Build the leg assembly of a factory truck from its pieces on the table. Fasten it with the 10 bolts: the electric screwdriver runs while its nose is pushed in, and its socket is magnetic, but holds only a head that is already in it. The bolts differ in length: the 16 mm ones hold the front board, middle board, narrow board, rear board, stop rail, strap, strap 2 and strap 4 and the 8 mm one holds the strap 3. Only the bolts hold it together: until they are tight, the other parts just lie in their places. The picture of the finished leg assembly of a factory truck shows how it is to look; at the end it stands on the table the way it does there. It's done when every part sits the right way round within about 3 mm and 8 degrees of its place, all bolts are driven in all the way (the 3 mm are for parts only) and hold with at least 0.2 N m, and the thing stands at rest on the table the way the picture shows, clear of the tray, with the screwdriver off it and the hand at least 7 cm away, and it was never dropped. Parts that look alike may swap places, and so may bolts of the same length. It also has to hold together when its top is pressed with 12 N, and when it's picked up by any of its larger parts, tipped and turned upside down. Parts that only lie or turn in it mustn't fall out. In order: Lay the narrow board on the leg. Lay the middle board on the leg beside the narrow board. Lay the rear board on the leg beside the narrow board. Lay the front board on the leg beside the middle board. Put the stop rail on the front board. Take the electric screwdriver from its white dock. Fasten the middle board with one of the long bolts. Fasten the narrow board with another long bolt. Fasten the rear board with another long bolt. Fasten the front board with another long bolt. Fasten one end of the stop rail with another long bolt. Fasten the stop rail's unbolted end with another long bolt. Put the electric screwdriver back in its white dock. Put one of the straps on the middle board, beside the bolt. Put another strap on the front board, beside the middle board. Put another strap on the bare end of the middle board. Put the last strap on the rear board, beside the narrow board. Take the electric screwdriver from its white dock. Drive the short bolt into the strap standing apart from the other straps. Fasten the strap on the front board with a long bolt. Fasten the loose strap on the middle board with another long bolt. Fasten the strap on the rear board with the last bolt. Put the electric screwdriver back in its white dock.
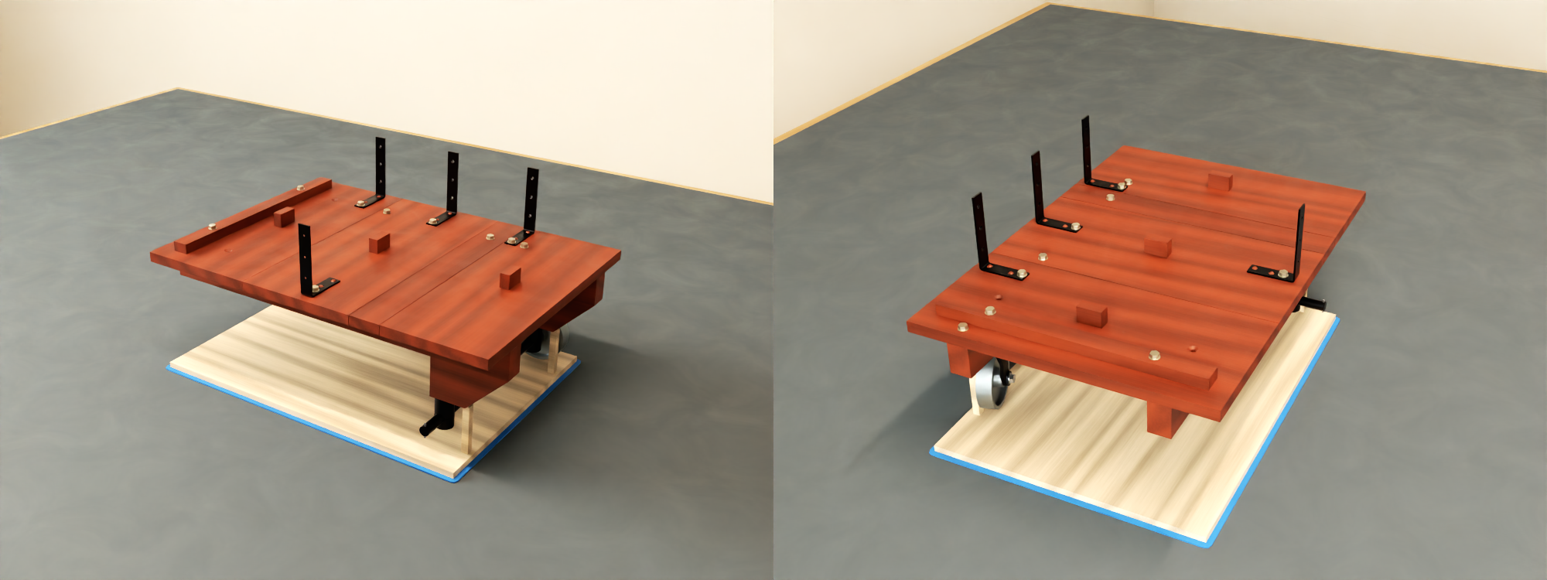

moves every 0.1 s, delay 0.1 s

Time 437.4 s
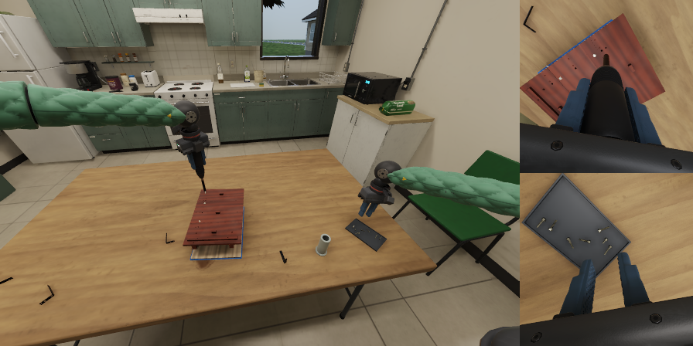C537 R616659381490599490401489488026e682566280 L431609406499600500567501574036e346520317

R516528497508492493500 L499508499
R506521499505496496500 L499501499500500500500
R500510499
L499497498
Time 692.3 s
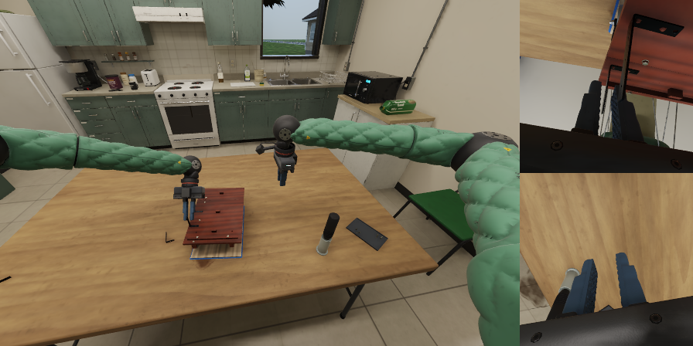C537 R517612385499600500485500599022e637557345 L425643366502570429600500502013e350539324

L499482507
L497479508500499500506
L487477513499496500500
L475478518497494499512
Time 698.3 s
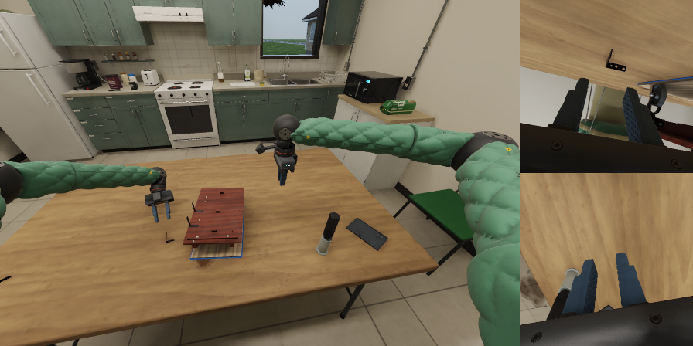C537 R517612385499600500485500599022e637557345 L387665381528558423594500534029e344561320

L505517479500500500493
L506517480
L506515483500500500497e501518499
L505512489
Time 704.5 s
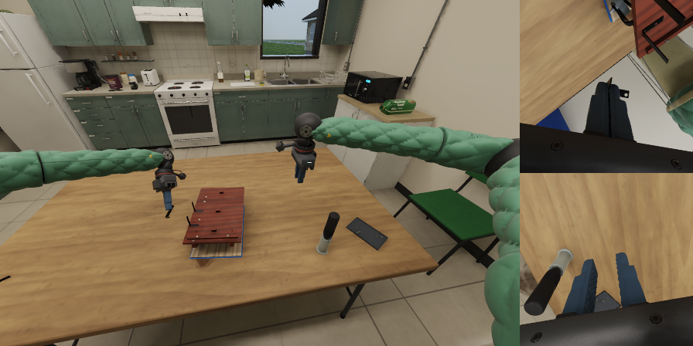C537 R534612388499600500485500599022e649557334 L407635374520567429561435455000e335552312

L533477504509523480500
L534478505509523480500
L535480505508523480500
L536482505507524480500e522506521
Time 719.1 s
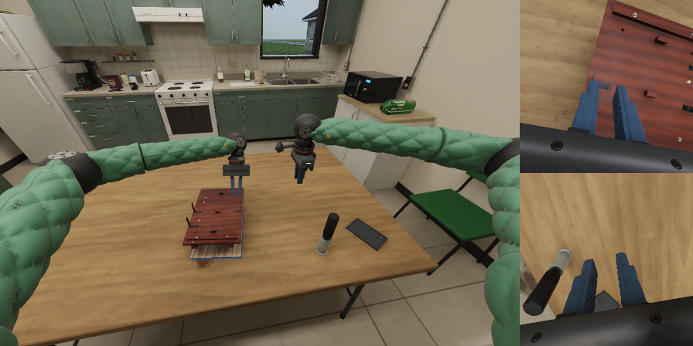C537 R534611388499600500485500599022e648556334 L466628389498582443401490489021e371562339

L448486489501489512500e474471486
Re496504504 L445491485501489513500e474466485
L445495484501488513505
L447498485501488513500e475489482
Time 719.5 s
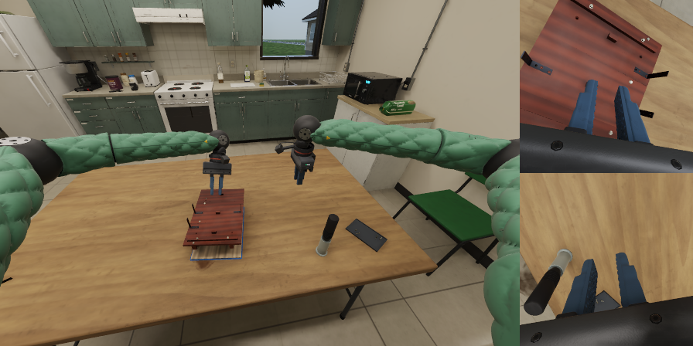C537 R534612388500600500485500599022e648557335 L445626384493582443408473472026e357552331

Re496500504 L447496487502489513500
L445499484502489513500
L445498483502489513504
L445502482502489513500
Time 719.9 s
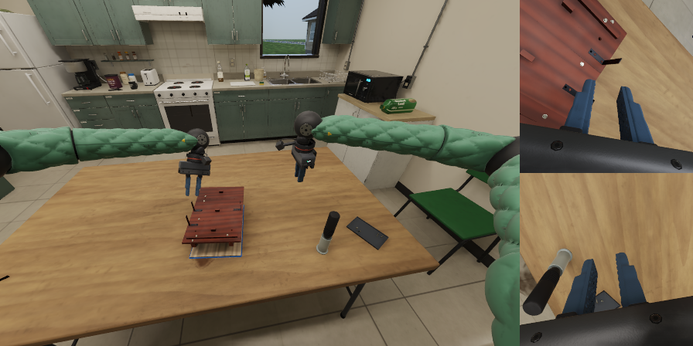C537 R534610388499600500485500599022e648555334 L423624378487582444420458457030e344545320

L446501483503489513500e478494479
L445501484503489513500
L447501484503489513503
L447503484503489513500e481497478
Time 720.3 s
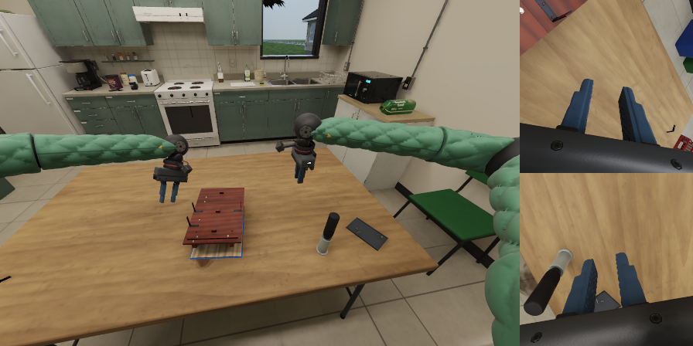C537 R534612388499600500485500599022e649556335 L401626372481581445437447443033e333543309

Re495506505 L445502485504489513500
L447502485504489512500e483497478
Re495505505 L447504485504489512503
L447501486505489513500e485495479
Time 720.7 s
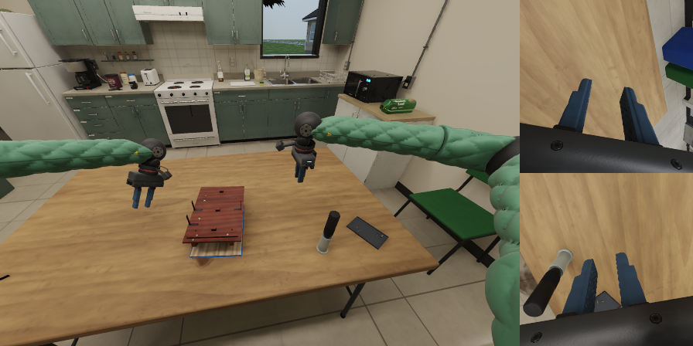C537 R534611388499600500485500599022e649555335 L378626366476581446457442431036e324540296

Re495508504 L446507483505489513500
L448501485505490513500e487497479
Re495506504 L447506483505490513504
L449506484506490512500e487508477
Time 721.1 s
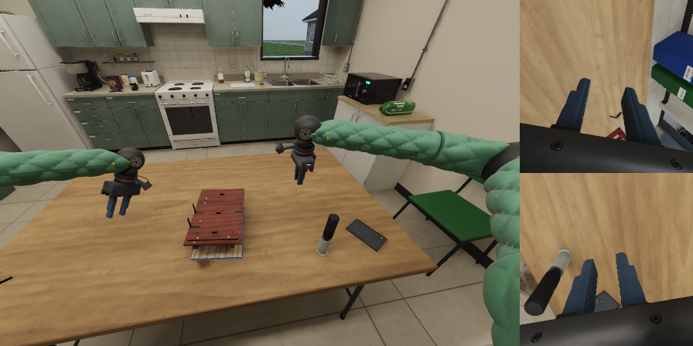C537 R534613388500600500485500599022e649559335 L356632360469579448480441422040e316541285

L448502485506490512500
L448508482506490512500
L447504484506489513503
L449506484506490513500e493503483
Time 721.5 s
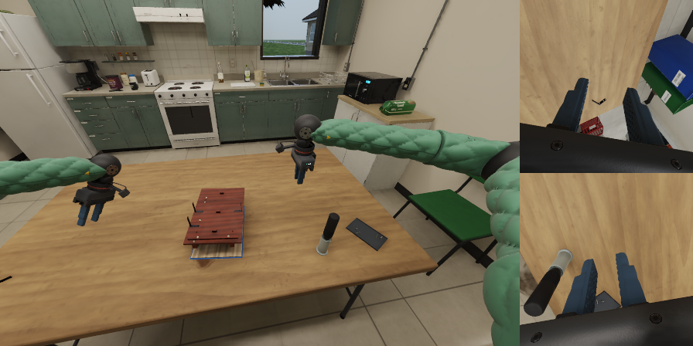C537 R534612388500600500485500599022e649559335 L334634354464578450503447415043e310543272

Re496499504 L449507484507490512500
L450508484507490512500
L449509483507490512500
L451511483507490512500
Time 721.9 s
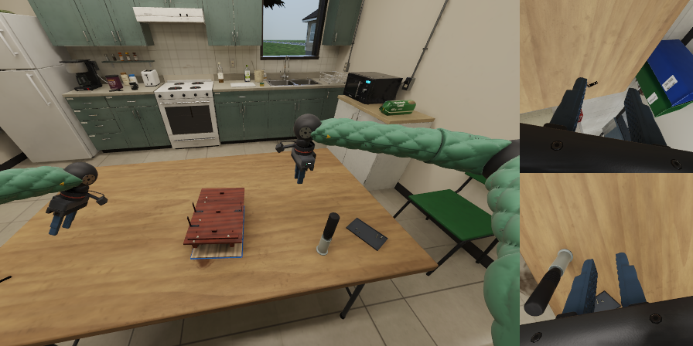C537 R534612388500600500485500599022e649558335 L312638348458576451524457413043e306545261

L450511484508490512505
L451511485508491512500
L452512484508491512500e497506492
Re496502504 L452515483509490512497e497511491
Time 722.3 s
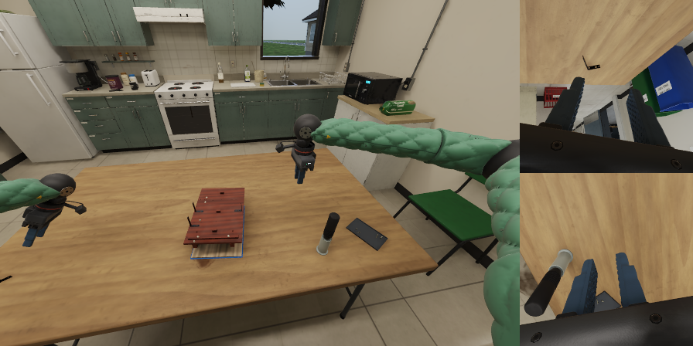C537 R535613389500600500485500599022e649558335 L291644341452574453543473414048e303549252

L454519484509490512500e498516492
L455525484509491512507
L462524487509492511500
L470528487508492510500e501515505
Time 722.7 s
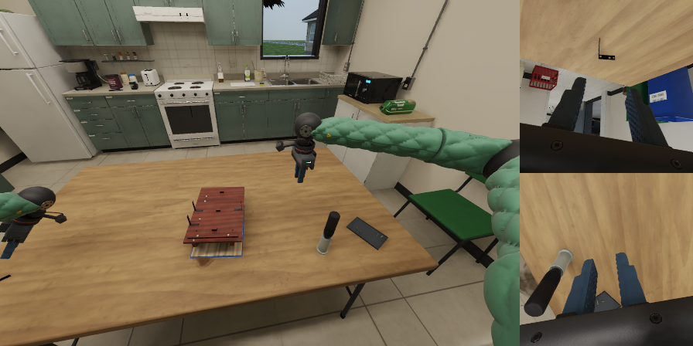C537 R535611389500600500485500599022e650557335 L272652335447572455557492419045e302553247

Re495498504 L481527489506494507500
L490520493e502514508
Re495496504 L496510497
L499506496500500501500e502511506
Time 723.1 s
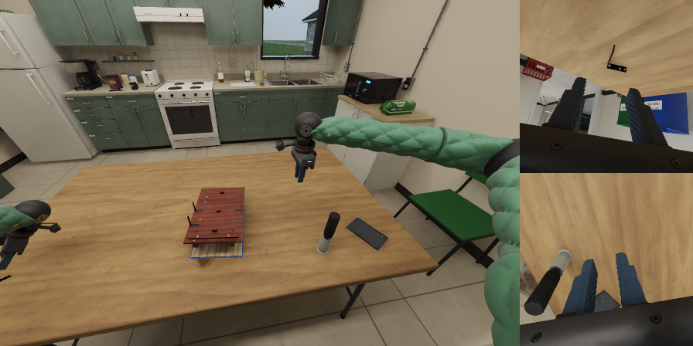C537 R535611389500600500485500599022e650557335 L266662332445571456562499422045e302557247

hold
hold
hold
hold
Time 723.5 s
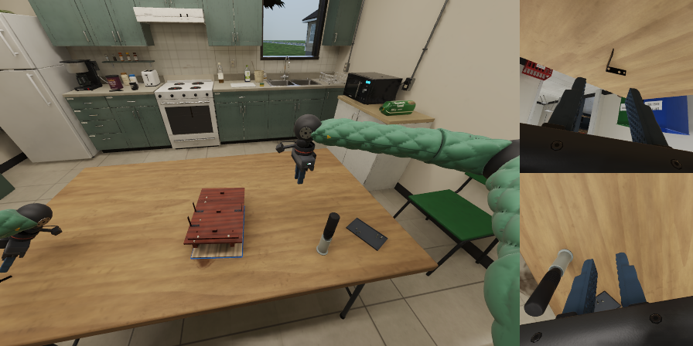C537 R535612389500600500485500599022e650557335 L266663332444571456562500422045e302559247

hold
hold
L501498499
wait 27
L500500498500500500493
L497505495
L493511491500500500489
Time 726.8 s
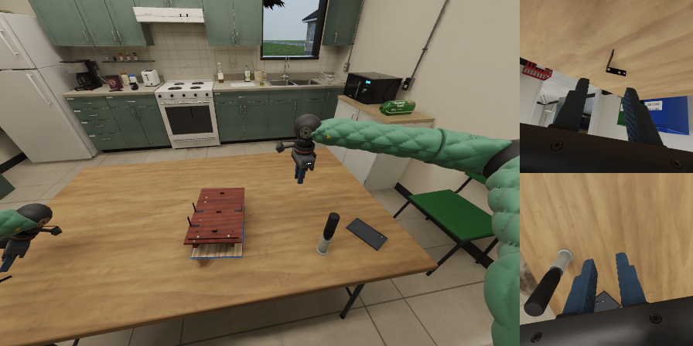C537 R535612389500600500485500599022e649557335 L265664332444571456562500422038e302559247

L488517488
L487519487501500500494
L489518489
L492515491500500500496
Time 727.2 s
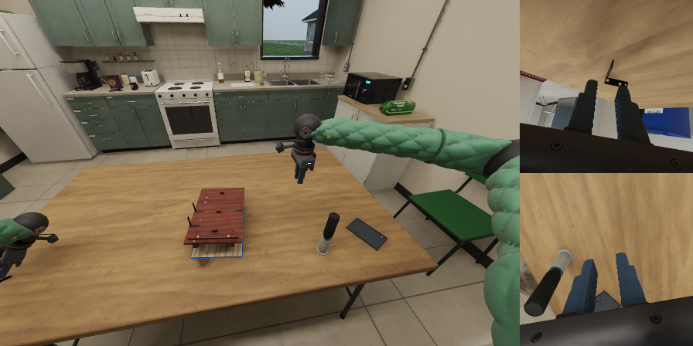C537 R535612389500600500485500599022e650557335 L260673327445571456562500422021e302562246

L495511494
L497507495
L499502498
hold
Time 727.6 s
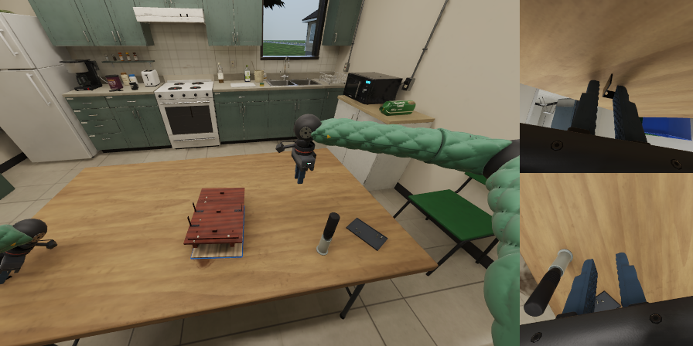C537 R535612389500600500485500599022e650557335 L258677325445571456562500422017e302563247

hold
L501497499501500500483
hold
hold
hold
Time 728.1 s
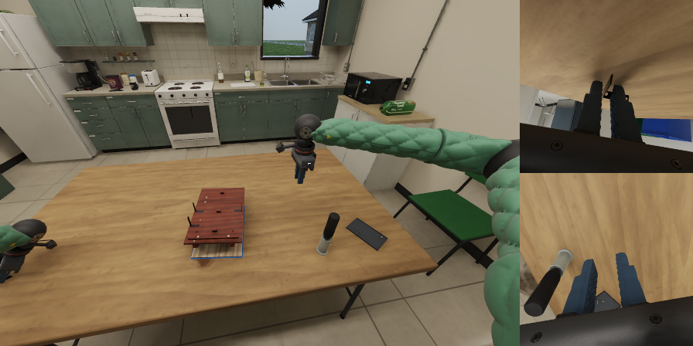C537 R535612389500600500485500599022e650557335 L258677325445571457562501422000e302563247

hold
hold
L501498499
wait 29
L501497499
L501491499
L501484499
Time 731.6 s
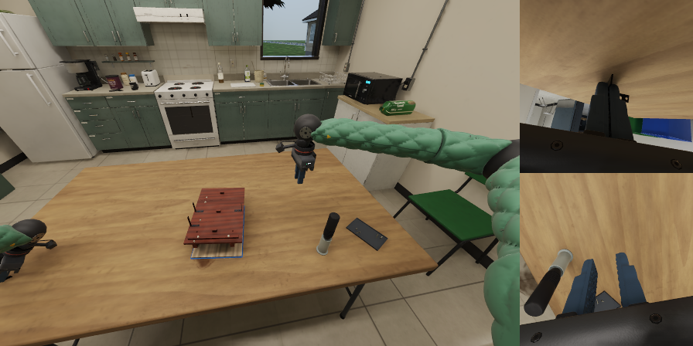C537 R535612389500600500485500599022e650557335 L258676325445571457562501422000e302563246

L504476501502499500500
L510472504505499500500
L520469509510498500500e498490490
L531468514513497500500
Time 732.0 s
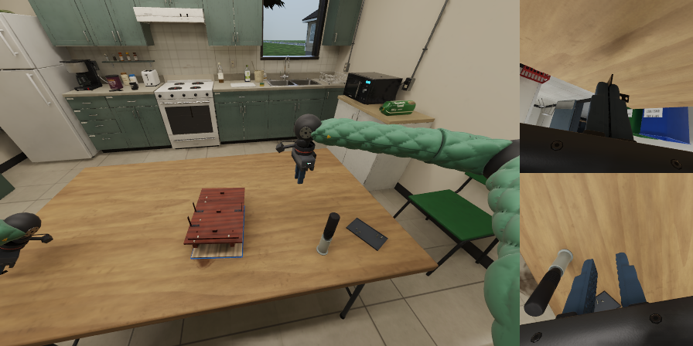C537 R535612389500600500485500599022e650558335 L262666327446574461563506423000e301560239

L540470518514497500500
L544475519514497499500
L546479521514496498500
L548480522514496498500
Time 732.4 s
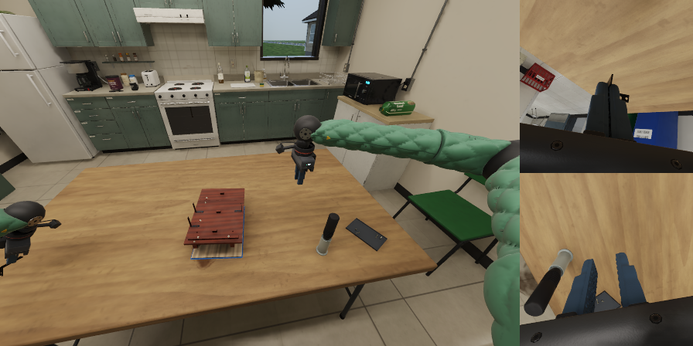C537 R535613389500600500485500599022e649558336 L279656335448582475567521429000e300558234

L549482522514496498500
L549483522514496498500e501496510
Re496504504 L550484523515496497500
L551485523515496496500e502496515
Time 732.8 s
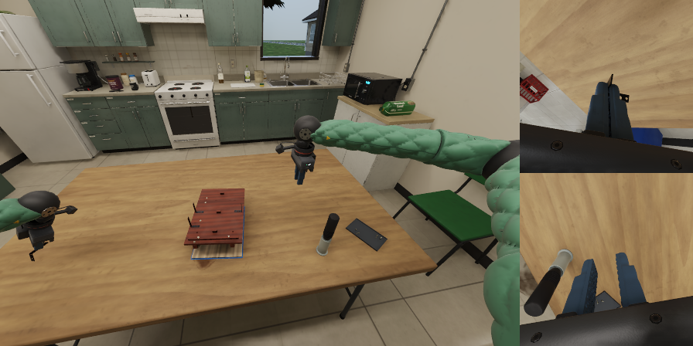C537 R534613389500600500485500599022e649558335 L300649345452587490572533438000e300557235

Re496505504 L550487521514496496500
L548484522513496496500e502493520
L548489521513495496500
L549485525514495495500
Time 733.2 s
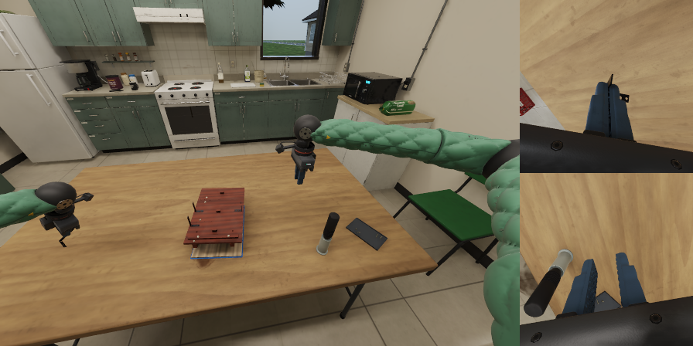C537 R534613389500600500485500599022e649558335 L320644354457590505577539451000e300556239

L549490522513496495500
L550487523513496494500e504498525
Re496505504 L549487522513496494500
L551487523513495494500e506498528
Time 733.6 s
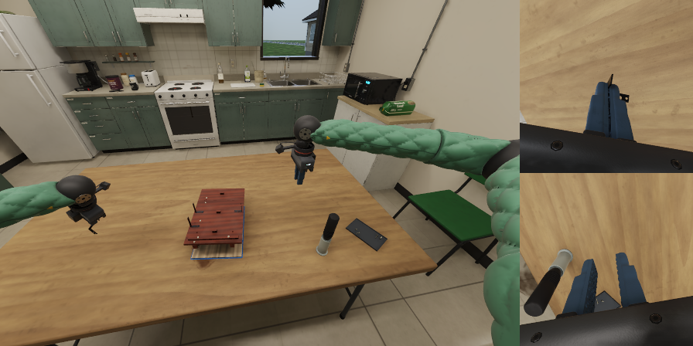C537 R534612389500600500485500599022e649557335 L340639364464591519584541463000e302555246

Re496505504 L551488522513495494500
L552486524513496493500e508495532
Re496507504 L551492521512496492500
L551486524513496492500e509497533
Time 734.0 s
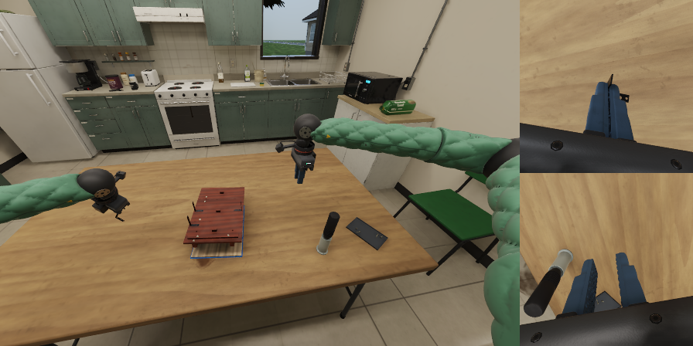C537 R534611389500600500485500599022e649556335 L361634374471590534590538476000e304555256

Re496506504 L550491521512496492500
L551488522512496492500e512499535
Re496505504 L552493521512496491500
L553489524512496491500
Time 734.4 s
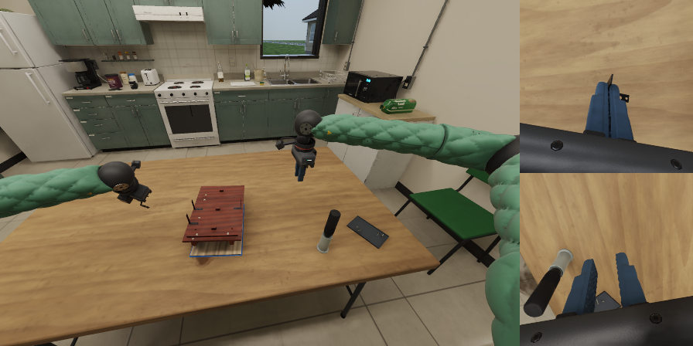C537 R534608389500600500485500599022e649554335 L383626383479586547595530488000e308551269

L551492523511496491500
L552495523511496491500
L551495522511497490500
L552498522511497489500
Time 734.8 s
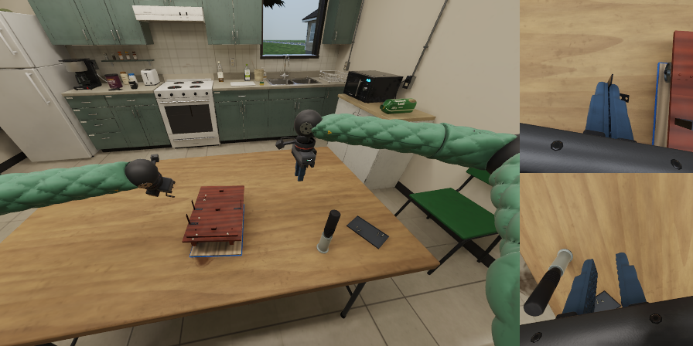C537 R534609388500600500485500599022e649554335 L404625393487580559598518497000e314555283

L550503521511497489500
L547510519511497490500e522523533
Re496502504 L534519513509498492500
L521525508507499493500e512524513
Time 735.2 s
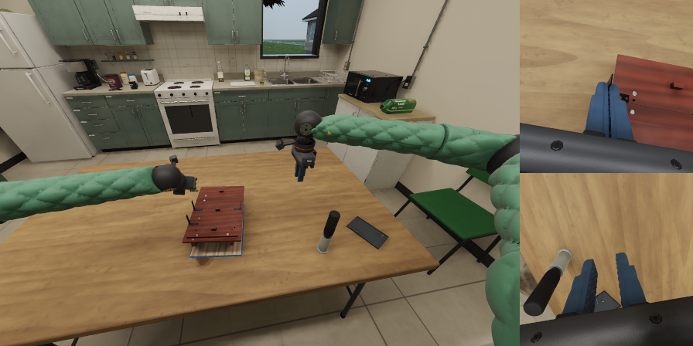C537 R534610388499600500485500599022e649554335 L422631400495572569600504503000e321566294

Re496508504 L508526502
L501513501e505509504
Re495507504 L499511497
hold
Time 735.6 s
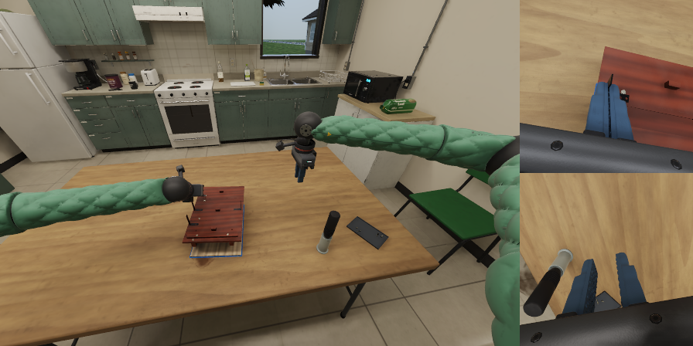C537 R534612388499600500485500599022e649557335 L425641401498570571600500503000e323572295

hold
hold
hold
hold
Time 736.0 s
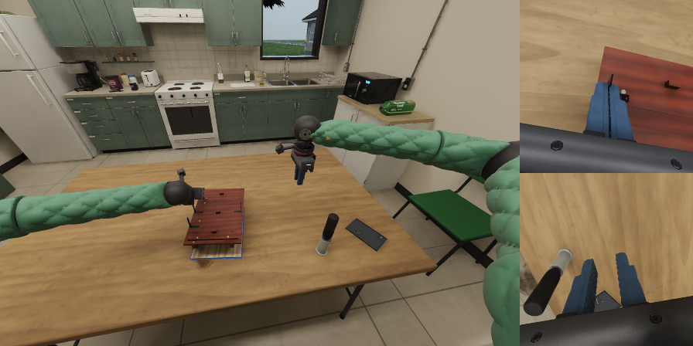C537 R534613388499600500485500599022e649559335 L424642401498570571600500503000e323573295

hold
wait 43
L499500499
L499503500
L499504500
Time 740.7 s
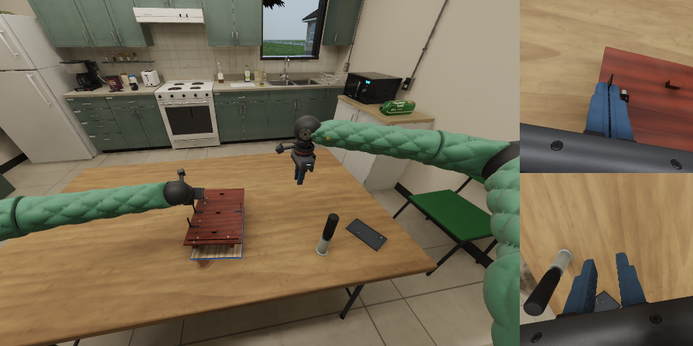C537 R534613388499600500485500599022e649559335 L424643401498570571600500503000e323574295

L499503500
L499502499
hold
L500500499
